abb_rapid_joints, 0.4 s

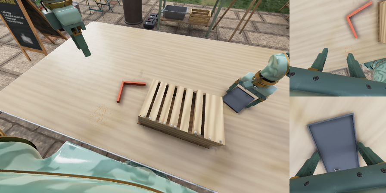R joints 106 44 -111 72 -107 84 -138, 612 -342 15, 0 -1 -100, 64 77 0, 96. L joints 147 66 -115 114 -109 119 -25, 452 330 245, -1 0 -100, -50 -86 1, 49. Torso joints 202. Base. Head 18 57. Camera 196 21 461, 52 17 -84, 31 -95 0
T_ROB_R: MoveAbsJ [105.8,44.0,-110.9,72.2,-107.4,84.4,-137.7], vmax, fine, tool0;
T_ROB_R: g_MoveTo 95.8;
T_ROB_L: MoveAbsJ [147.3,65.6,-115.4,113.7,-109.1,118.6,-24.7], vmax, fine, tool0;
T_ROB_L: g_MoveTo 48.9;
Set_torso [202.3];
Set_base [0.0,0.0,0.0];
Set_head [17.9,56.9];

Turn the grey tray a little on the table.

T_ROB_R: MoveAbsJ [105.7,44.1,-110.9,72.4,-107.4,84.3,-137.5], vmax, fine, tool0;
T_ROB_R: g_MoveTo 109.8;
Set_base [0.0,0.2,0.0];
